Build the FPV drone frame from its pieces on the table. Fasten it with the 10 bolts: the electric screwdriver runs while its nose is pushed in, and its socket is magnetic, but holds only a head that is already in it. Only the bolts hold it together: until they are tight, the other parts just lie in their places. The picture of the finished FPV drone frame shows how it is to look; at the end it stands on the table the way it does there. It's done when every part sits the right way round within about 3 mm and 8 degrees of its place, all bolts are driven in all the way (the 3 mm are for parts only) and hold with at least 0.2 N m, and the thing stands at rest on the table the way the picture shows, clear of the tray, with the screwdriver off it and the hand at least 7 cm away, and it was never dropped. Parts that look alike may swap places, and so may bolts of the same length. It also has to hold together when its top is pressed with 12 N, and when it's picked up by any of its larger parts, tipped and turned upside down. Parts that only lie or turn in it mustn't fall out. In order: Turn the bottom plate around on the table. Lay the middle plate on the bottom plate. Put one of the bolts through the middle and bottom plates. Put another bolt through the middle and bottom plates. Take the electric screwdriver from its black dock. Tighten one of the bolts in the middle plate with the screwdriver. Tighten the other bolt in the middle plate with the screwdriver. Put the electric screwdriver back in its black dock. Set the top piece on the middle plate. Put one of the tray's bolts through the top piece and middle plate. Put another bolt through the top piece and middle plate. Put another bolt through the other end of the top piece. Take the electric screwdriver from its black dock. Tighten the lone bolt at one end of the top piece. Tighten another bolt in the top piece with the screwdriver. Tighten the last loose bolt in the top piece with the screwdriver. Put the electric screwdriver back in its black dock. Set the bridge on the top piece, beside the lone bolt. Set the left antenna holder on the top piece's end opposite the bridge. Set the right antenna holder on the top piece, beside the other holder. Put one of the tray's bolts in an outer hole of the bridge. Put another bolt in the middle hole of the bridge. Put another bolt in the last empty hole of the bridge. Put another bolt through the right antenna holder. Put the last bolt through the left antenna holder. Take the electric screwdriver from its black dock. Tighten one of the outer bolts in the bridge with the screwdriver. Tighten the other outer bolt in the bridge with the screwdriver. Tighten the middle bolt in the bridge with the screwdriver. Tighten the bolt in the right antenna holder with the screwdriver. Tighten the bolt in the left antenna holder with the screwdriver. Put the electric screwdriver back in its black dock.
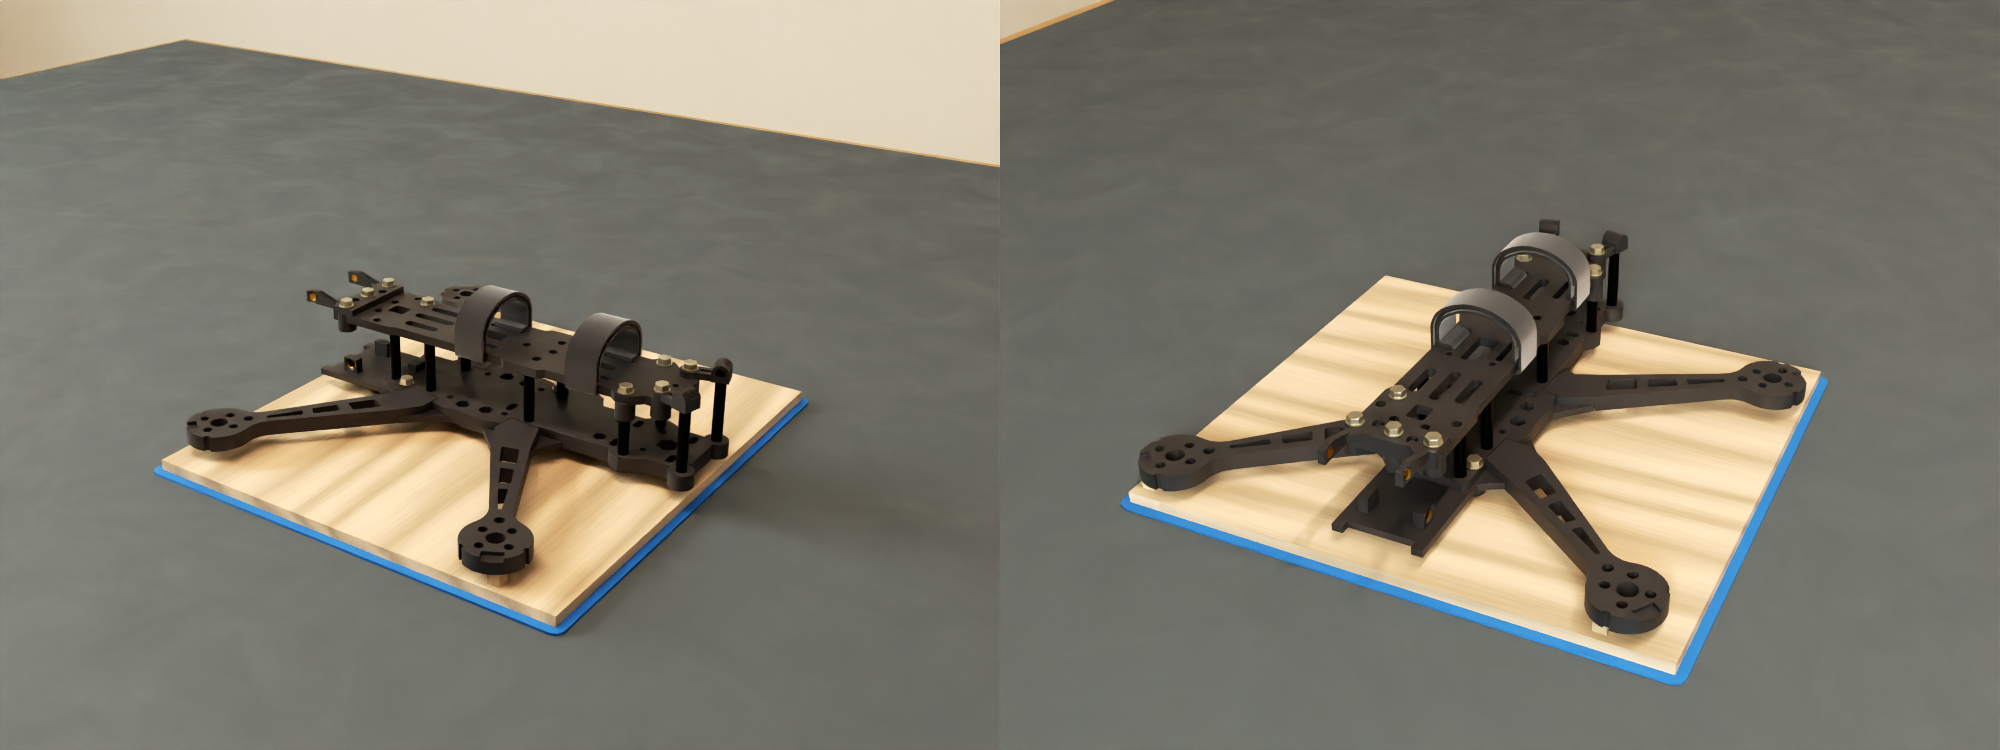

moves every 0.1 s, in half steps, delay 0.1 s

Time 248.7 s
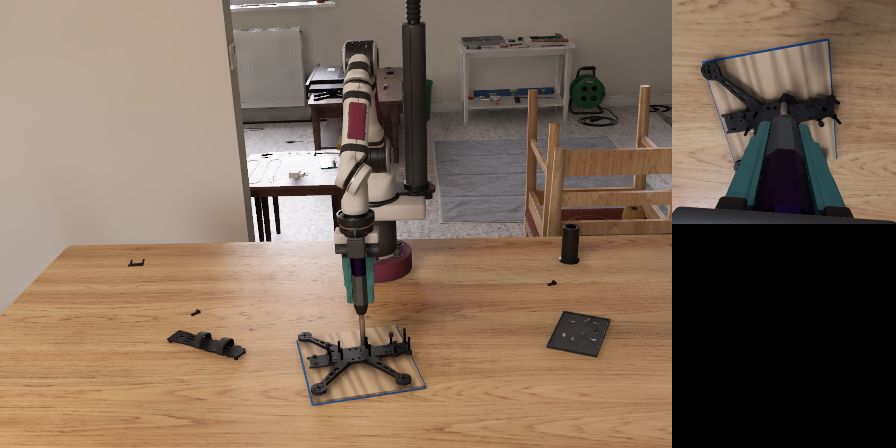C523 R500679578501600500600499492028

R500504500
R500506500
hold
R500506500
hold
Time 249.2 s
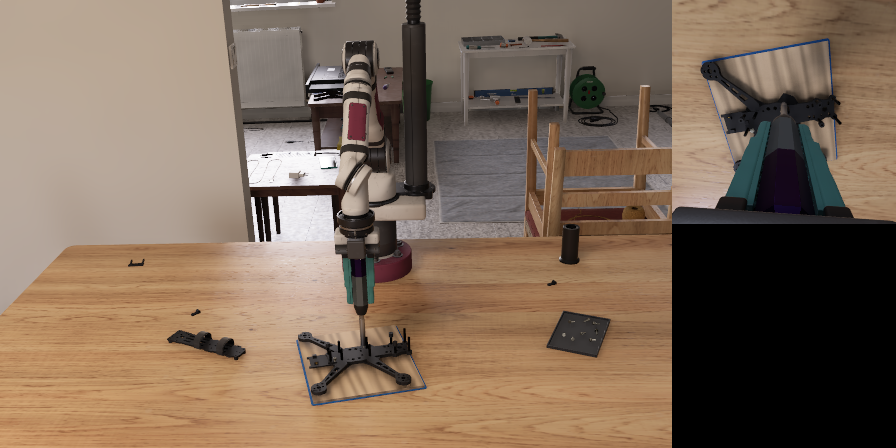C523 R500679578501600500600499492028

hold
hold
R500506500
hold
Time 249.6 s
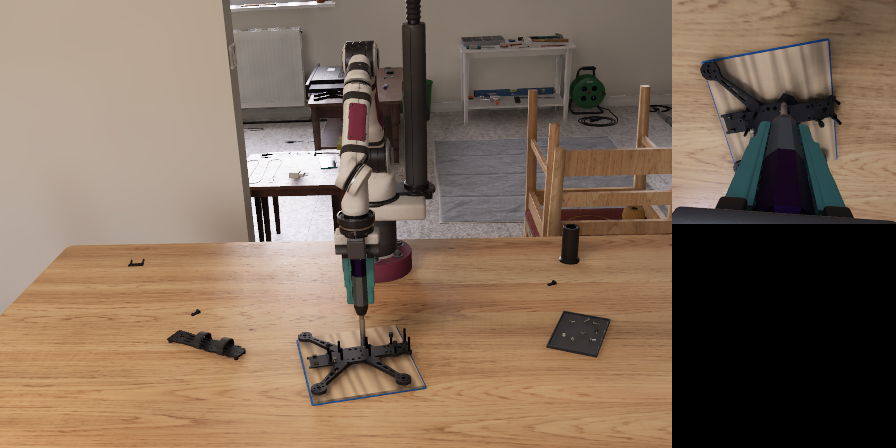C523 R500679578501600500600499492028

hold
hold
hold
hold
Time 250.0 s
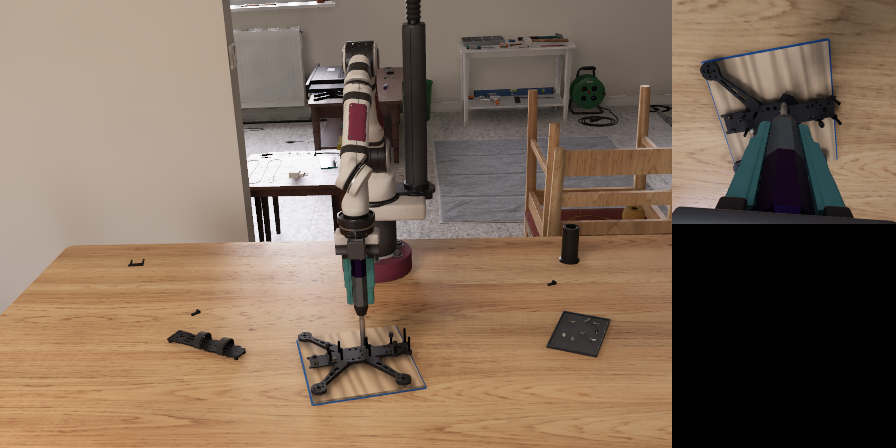C523 R500679578500600500600499492028

R500506500
hold
hold
hold
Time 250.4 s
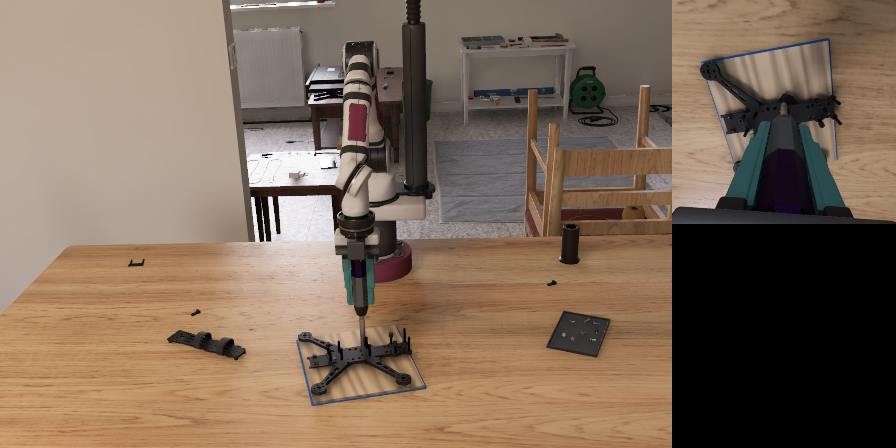C523 R500680578500600500600500492028

hold
R500506500
hold
hold
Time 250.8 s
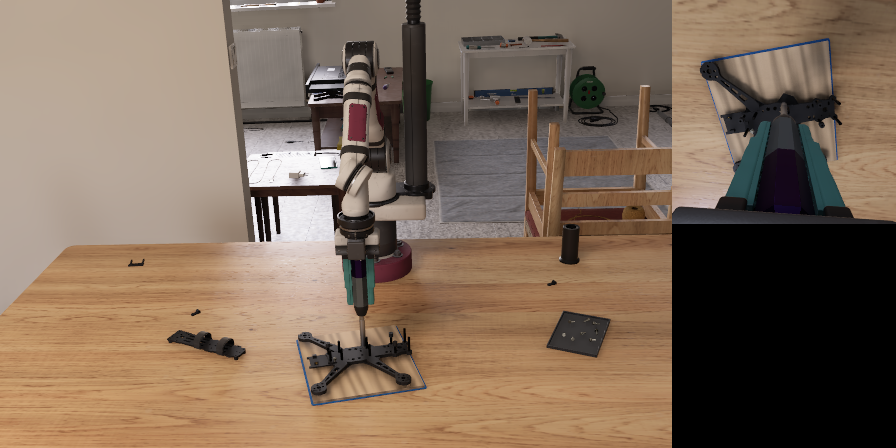C523 R500680578500600500600500492028

hold
hold
R500506500
hold
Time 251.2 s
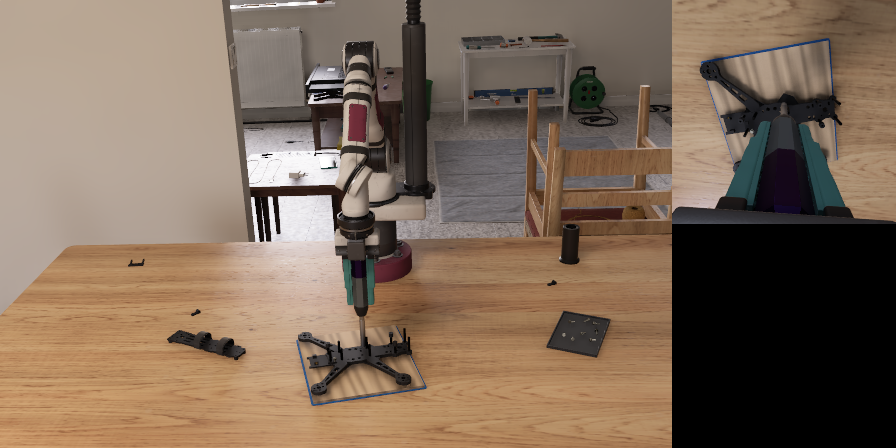C523 R500680578500600500600500492028

hold
hold
hold
hold
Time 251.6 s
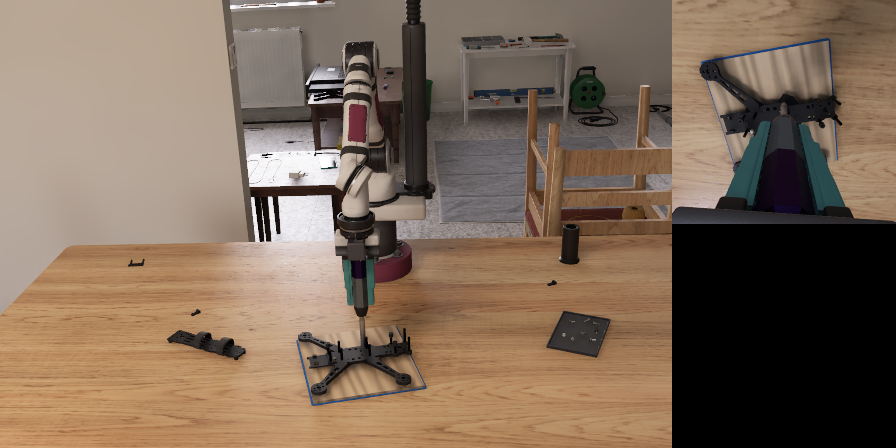C523 R500680578500600500600500492028

hold
hold
hold
hold
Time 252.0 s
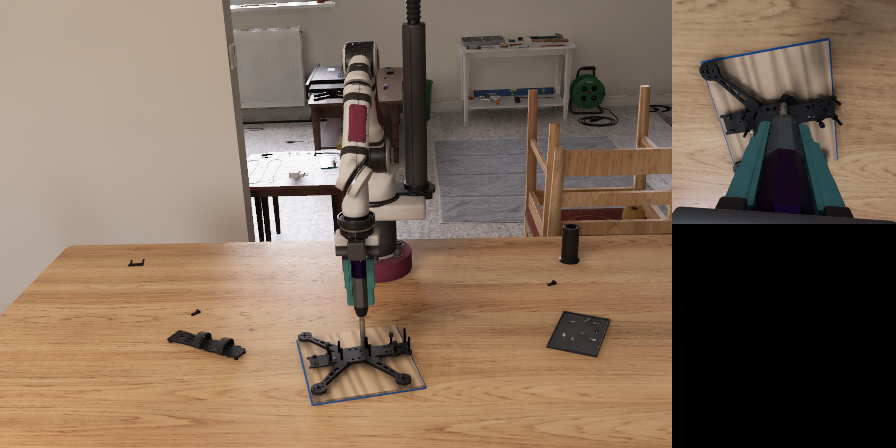C523 R500680578500600500600500492028

hold
hold
hold
hold
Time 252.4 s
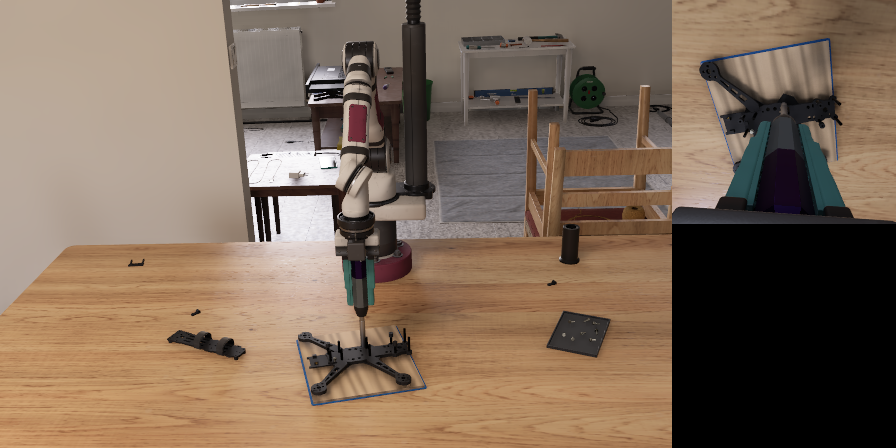C523 R500680578500600500600500492028

hold
hold
hold
hold
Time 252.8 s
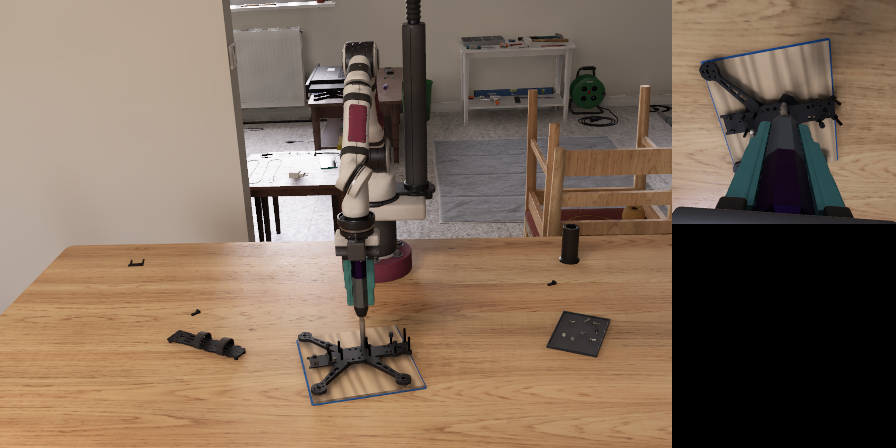C523 R500680578500600500600500492028

hold
hold
hold
hold
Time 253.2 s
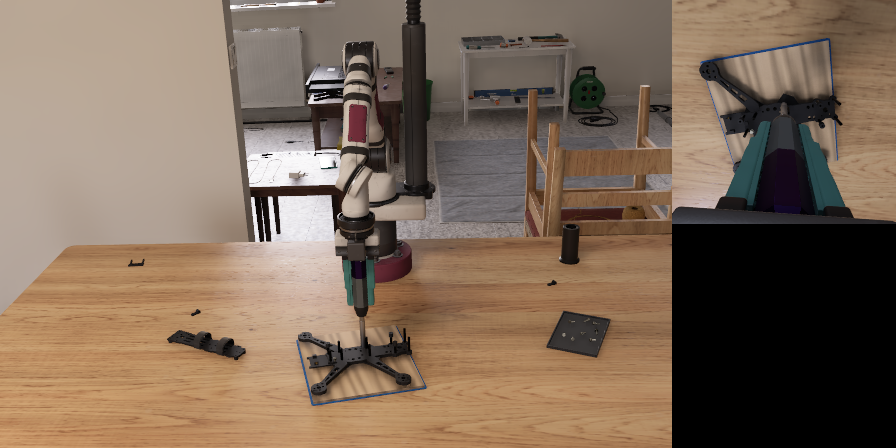C523 R500680578500600500600500492028

hold
hold
hold
hold
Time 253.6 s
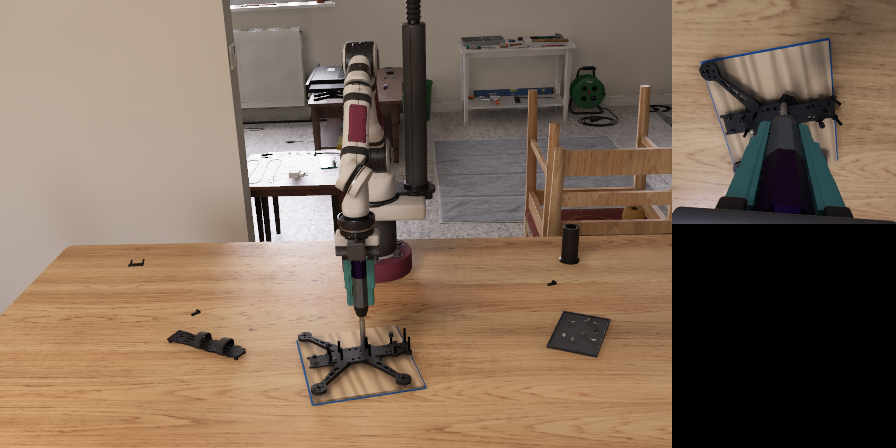C523 R500680578500600500600500492028

hold
hold
hold
hold
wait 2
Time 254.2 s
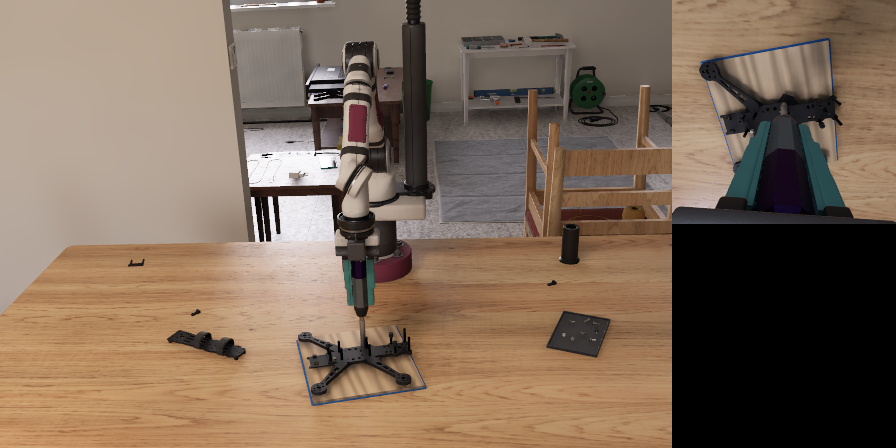C523 R500680578500600500600500492028

hold
hold
hold
hold
